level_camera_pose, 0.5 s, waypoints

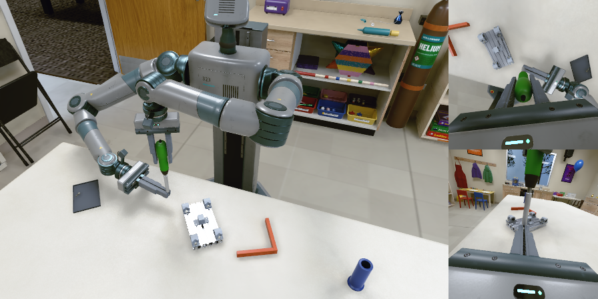R -206 822 768, 89 17 -42, -42 0 -91, 3. L -197 654 764, -1 100 0, -100 -1 -9, 36. Base. Camera 889, 0 63 78, 100 -1 0
R448705442589517458458500409003 L451664441499600500400499491036 B500500500

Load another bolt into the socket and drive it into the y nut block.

R448705442589516458458500409000 L450663441499600500400499491026
